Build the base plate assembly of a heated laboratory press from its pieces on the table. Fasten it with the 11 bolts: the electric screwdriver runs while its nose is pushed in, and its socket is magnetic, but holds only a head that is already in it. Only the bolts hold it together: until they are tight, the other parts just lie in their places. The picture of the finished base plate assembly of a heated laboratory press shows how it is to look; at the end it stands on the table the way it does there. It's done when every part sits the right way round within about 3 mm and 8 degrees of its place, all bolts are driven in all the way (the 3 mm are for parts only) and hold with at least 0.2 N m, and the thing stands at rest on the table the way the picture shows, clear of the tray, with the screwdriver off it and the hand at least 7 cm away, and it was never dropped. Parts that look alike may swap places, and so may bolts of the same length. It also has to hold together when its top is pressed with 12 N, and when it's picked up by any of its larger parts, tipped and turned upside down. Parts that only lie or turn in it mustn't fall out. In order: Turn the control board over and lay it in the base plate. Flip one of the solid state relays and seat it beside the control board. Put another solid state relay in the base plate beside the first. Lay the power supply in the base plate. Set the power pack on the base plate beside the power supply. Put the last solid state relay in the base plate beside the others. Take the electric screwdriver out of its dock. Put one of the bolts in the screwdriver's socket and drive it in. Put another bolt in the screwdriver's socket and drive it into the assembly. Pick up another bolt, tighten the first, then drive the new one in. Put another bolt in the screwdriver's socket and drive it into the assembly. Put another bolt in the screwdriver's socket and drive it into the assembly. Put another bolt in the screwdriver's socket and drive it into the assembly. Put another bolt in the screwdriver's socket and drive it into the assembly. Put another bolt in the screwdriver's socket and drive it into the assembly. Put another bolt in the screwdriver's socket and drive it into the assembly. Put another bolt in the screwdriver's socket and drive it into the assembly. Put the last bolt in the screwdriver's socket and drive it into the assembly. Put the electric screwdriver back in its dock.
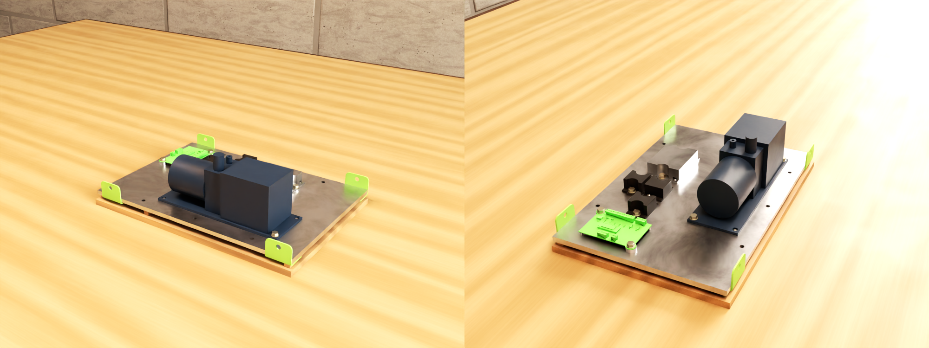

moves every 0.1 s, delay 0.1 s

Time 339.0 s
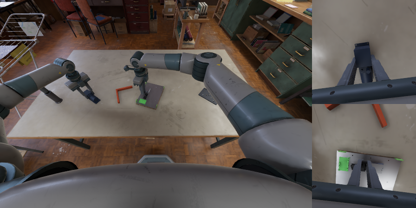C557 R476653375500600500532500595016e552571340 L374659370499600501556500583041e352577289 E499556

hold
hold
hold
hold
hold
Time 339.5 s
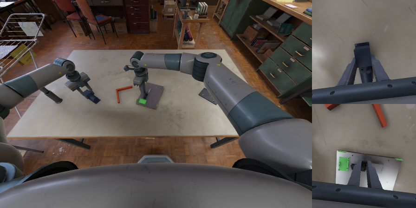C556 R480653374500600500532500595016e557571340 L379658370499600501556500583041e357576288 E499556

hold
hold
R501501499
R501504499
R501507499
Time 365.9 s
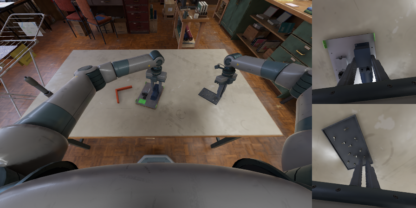C557 R624658370509596474594500535010e643566310 L506654383501600502595500469041e432583338 E499556

hold
hold
L499500498500500500515
L499500498500500500514
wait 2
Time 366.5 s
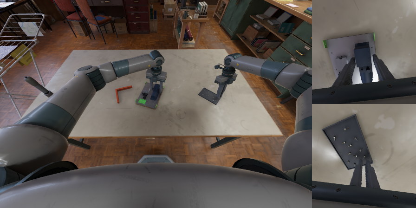C557 R624658370509596474594500535010e643566311 L506654383501600502595500469055e432583338 E499556

R499499499 L499500499
hold
hold
hold
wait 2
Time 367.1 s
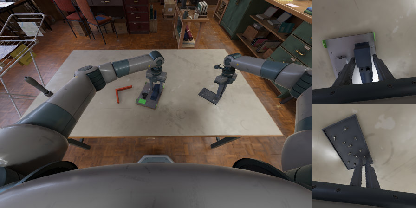C557 R624658370509596474594500535010e643566311 L506655383501600502595500469055e432583338 E499556

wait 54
L499494499
L499486500
L498474500
L496463499
L488457497500501500500
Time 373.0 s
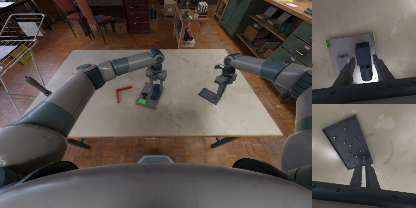C557 R624658370509596474594500535010e643566311 L506650383501600502595500469055e432581338 E499556

L476455496500503500500
L462461495500504500500
L449469496499506500500
L440477495499507500500
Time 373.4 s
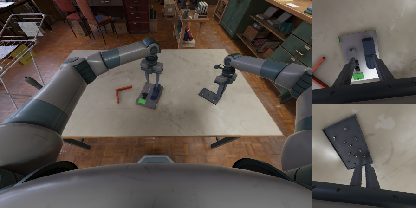C557 R624658370509596474594500535010e642566311 L498636382501600502594500466055e425574339 E499556

L435480494499507500500
L433481492499507500505
L433481491499508501500
L434482490499508501496
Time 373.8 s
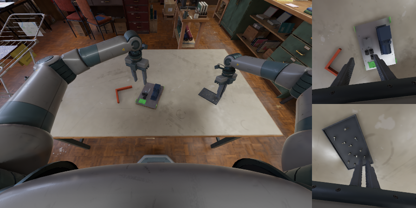C557 R624658370509596474594500535010e643566311 L476629380501600502591499458060e406570334 E499556

L435482490499508501500
L435481491499507500500
L434479492500507500500
L434480492500507500500
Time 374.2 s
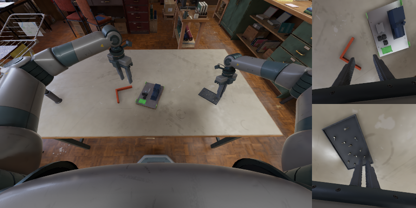C557 R624658370509596474594500535010e643566311 L455623377501600501586500450056e389566326 E499556

L434482493500508500500
L435484493499508501500
L435483492499508501505
L435482492499507501500
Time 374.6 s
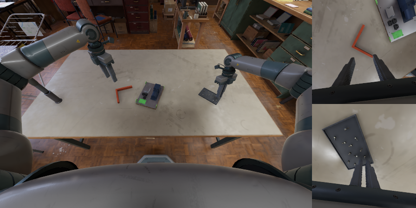C557 R624658371509596474594500535010e643566311 L433617375501600501581500442056e374562316 E499556

L434480492500507500497e470486469
L434480493500507500500
L435480493500507500500
L436482493500508501500
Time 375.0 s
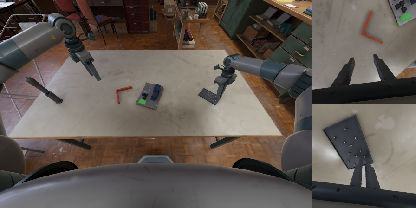C557 R624659371509596474594500535010e643566311 L413613373501600501577500436059e363559304 E499556

L436481493500508501500
L436481493500508501500
L435480491499507500500
L435480491500507500505
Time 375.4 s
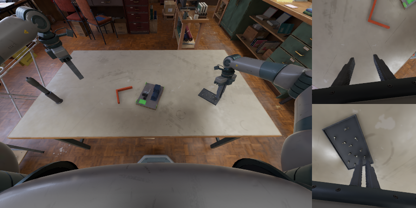C557 R624659371509596474594500535010e643567311 L389606371501600501570500428059e356556295 E499556

L434480491500507501500
L434482491500507501500
L434483490500507501500
L435485491500507501500
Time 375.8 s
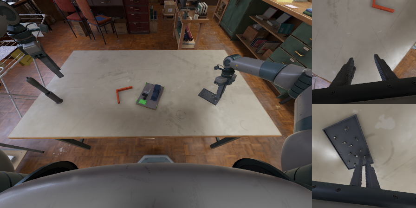C556 R624659371509596474594500535010e643567311 L367600368501600500563500423064e351553287 E499556

L435488491500506501500
L435492492500504501503
L434496493500503501500
L436499493500501501496
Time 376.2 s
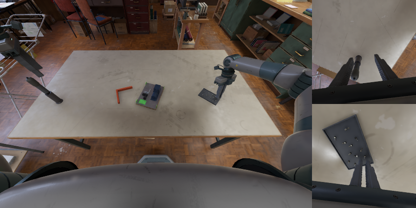C557 R614657366509596474593500536010e632564307 L334594360501600500558499419067e339548277 E499556

L442501494
L453502495
L465501497
L478500498
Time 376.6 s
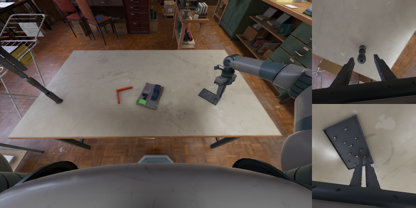C556 R623659367509596474594500535010e641566308 L326597360502600500557499418061e348549281 E499556

hold
hold
L500499499
hold
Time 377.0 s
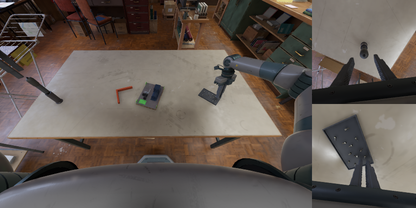C556 R623659367509596474594500535010e641566308 L320597360501600500558499418061e349548282 E499556

hold
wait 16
L501500499
L501506498
L501515498
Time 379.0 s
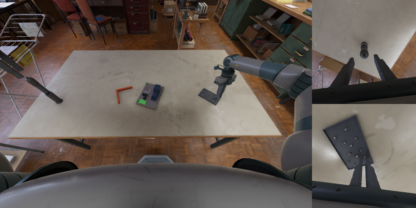C556 R623659367509596474594500535010e641566308 L320597360500600500558500418061e349548282 E499556

L501527498
L501537499
L501544499
L501546498
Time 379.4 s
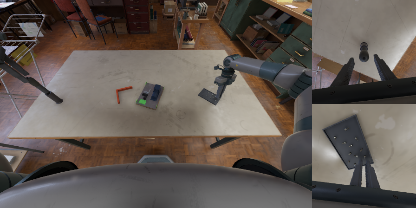C557 R618659368509596474594500535010e637567308 L315607361500600500558500418061e344552282 E499556

L501544498
L502540497
L502531498
L501521499
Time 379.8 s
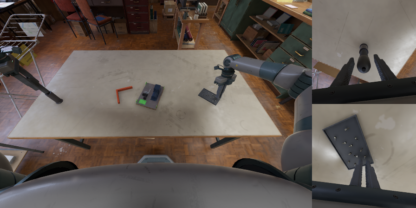C556 R623659367509596474594500535010e641566308 L320622360500600500558500418061e348557279 E499556

L501511500
hold
hold
L501499499
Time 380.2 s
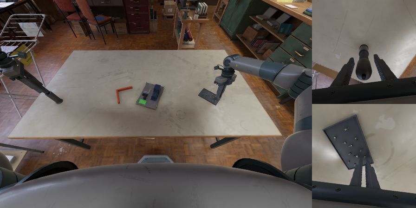C556 R623659367509596474594500535010e641566308 L320627360500600500558500418061e348559279 E499556

L501499499500500501460
L500499499500500501460
L500499499500501500460
L500499499500500500490
L500499499500500500490
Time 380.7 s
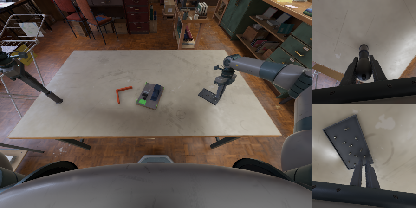C556 R623659367509596474594500535010e641566308 L320627360500600500558500418034e348559279 E499556

L501500499500500500490
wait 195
R500501499
R499503500500498500500
R499504500
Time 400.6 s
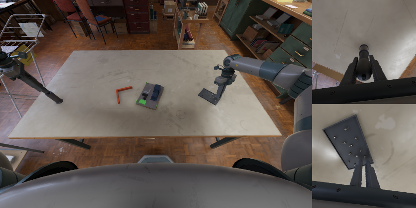C557 R614657366509596474593500536010e632564307 L311625357500600500558500418034e339557277 E499556

R499504500
R500504500
R499504500
R499504499
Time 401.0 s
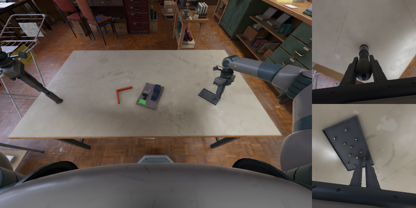C557 R613658367510596475593500537010e632565307 L311625357500600500558500418034e339557277 E499556

R499504499
R500503499
R501502499
R500499499 L501499499
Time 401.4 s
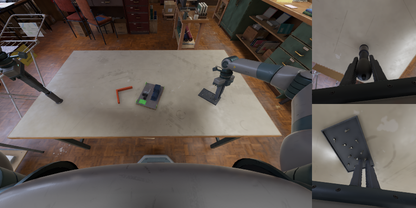C557 R617662368510596474593500537010e635568309 L315627361500600500557500418034e343560281 E499556

hold
hold
hold
hold
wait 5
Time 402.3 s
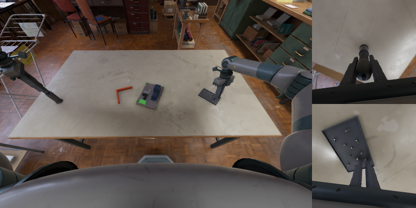C556 R622662368510596474593500537010e640568309 L320627360500600500557500418034e348559279 E499556

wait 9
R501500500
R502500500
R503500501500499500500
hold
R501500500
hold
